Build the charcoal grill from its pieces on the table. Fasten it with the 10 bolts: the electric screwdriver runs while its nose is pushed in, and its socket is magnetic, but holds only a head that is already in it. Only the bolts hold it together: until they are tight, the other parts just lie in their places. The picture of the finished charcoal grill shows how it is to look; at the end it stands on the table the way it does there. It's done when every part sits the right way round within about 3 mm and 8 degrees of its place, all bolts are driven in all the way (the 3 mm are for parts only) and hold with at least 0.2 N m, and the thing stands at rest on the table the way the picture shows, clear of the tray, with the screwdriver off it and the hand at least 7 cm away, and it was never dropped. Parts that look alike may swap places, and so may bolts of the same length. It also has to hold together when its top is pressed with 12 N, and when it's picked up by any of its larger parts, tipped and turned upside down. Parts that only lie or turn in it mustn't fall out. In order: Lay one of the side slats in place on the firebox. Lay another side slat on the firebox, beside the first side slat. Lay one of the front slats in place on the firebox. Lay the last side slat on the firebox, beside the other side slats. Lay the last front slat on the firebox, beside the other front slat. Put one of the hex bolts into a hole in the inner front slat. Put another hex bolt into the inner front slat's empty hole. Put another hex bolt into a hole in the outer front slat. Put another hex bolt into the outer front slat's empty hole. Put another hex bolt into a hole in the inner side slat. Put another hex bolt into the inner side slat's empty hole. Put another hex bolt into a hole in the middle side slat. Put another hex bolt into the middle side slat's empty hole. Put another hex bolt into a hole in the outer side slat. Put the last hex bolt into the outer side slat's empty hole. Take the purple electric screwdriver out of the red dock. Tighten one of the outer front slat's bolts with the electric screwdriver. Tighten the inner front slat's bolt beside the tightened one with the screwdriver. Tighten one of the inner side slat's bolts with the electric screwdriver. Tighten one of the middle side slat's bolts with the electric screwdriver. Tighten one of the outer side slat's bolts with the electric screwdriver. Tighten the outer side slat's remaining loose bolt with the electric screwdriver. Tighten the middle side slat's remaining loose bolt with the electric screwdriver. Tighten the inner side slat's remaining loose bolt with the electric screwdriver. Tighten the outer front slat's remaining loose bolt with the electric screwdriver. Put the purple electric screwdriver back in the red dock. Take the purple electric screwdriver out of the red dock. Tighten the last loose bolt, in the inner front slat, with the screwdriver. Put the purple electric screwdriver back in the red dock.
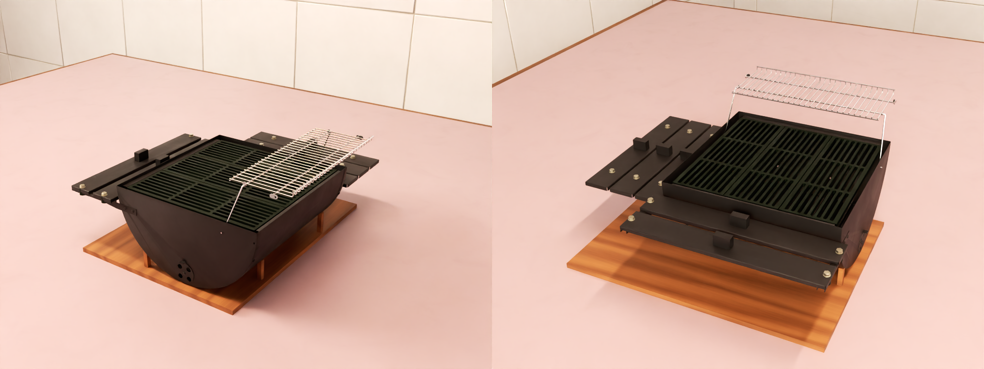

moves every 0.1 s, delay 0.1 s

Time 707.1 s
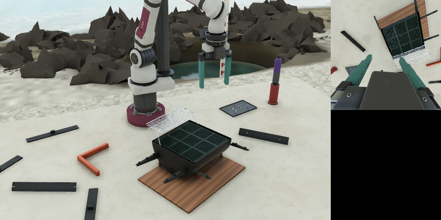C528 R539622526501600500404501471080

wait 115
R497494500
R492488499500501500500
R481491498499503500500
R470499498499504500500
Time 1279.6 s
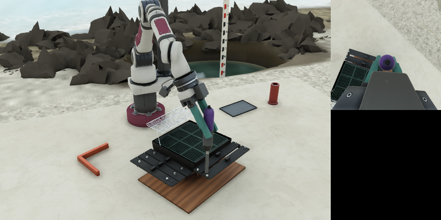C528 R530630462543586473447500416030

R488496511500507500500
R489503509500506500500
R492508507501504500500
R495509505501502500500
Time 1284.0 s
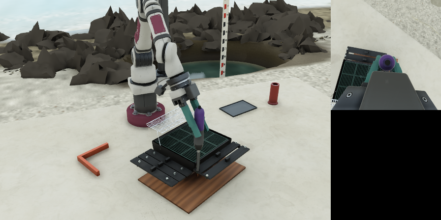C528 R524635468539586468437500422030

hold
hold
hold
R501503501
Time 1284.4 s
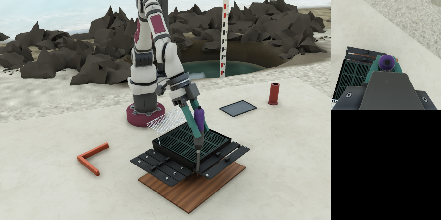C528 R524635468539586468437500423030

hold
hold
hold
hold
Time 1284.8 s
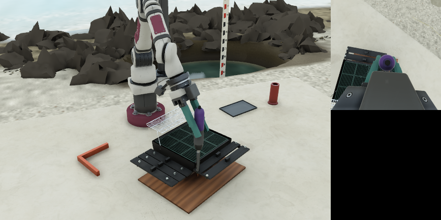C528 R524635468539586468437500422030

hold
R500501500
R499498499
R499498499
hold
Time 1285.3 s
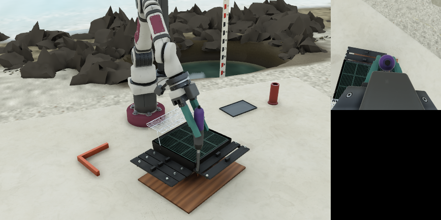C528 R524634468540586468437501422030

hold
hold
hold
hold
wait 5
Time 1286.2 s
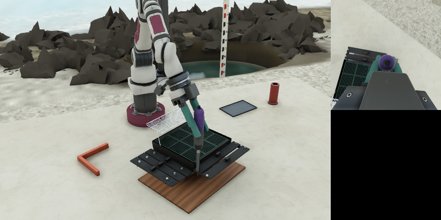C528 R524634468540586469437501422030

hold
hold
hold
hold
hold
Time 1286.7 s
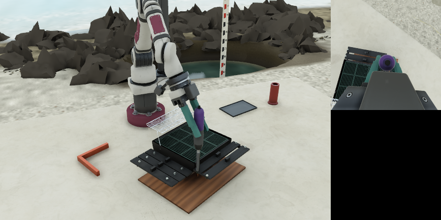C528 R524634468540586469437501422030

hold
hold
hold
hold
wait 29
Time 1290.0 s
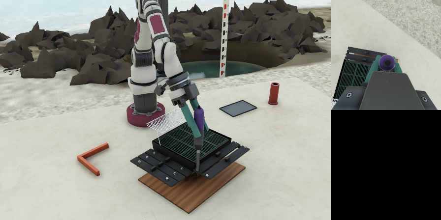C528 R524634468540586469437501422030

hold
hold
hold
hold
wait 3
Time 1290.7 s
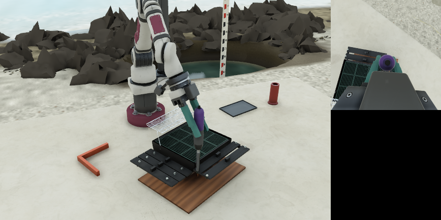C528 R524634468540586469437501422030

hold
hold
R499493500
R499486500500501500500
R492483501499504500500
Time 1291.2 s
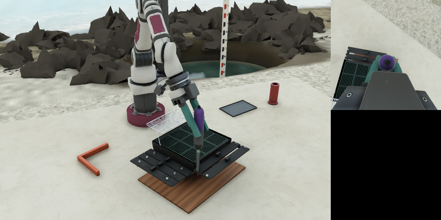C528 R524633468540586469437501422030

R484485502498508499500
R478493506499509499500
R476502509501508501500
R481509510502507501500
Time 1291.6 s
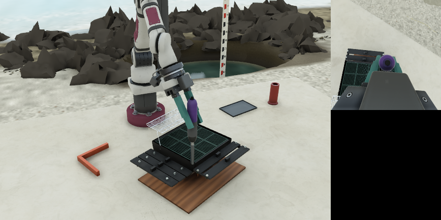C528 R518628469537585463429500429030

R486513509502505501500
R492513506501503501500
R497511503
R500507502
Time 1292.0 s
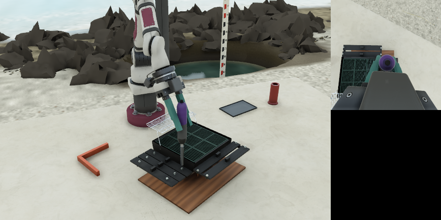C528 R511633473533586462424501435030

R500503501500500500500
hold
hold
hold
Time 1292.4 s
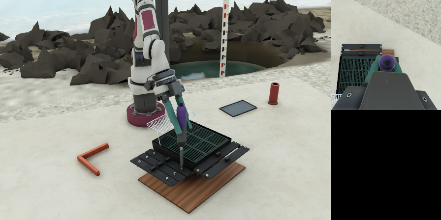C528 R511635473533586462424501435030

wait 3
R500501500
R500503501
R500504501
R500503500
R500503501
